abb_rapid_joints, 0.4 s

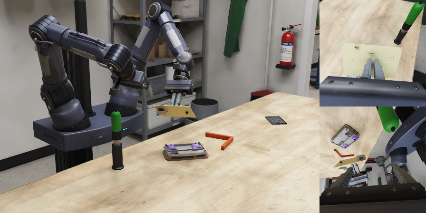R joints 8 29 17 79 17 91 80, 441 -101 294, -35 65 -67, -92 -38 11, 104. L joints -5 19 -1 112 35 34 82, 474 75 198, 29 -62 -72, -94 -34 -9, 7. Torso joints 454. Base. Camera 1476 -1044 644, -67 69 -28, 72 70 0
T_ROB_R: MoveAbsJ [8.1,29.1,17.2,79.3,16.9,90.9,80.0], vmax, fine, tool0;
T_ROB_R: g_MoveTo 104.3;
T_ROB_L: MoveAbsJ [-5.3,19.4,-0.9,111.9,34.7,33.7,82.1], vmax, fine, tool0;
T_ROB_L: g_MoveTo 6.7;
Set_torso [454.1];
Set_base [0.0,0.0,0.0];

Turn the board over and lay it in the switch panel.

T_ROB_R: MoveAbsJ [3.5,22.0,17.9,83.9,0.2,88.2,68.4], vmax, fine, tool0;
T_ROB_R: g_MoveTo 85.3;
T_ROB_L: MoveAbsJ [-26.5,26.8,-19.5,103.2,11.1,40.4,124.9], vmax, fine, tool0;
T_ROB_L: g_MoveTo 0.2;
Set_base [0.0,-0.2,0.0];
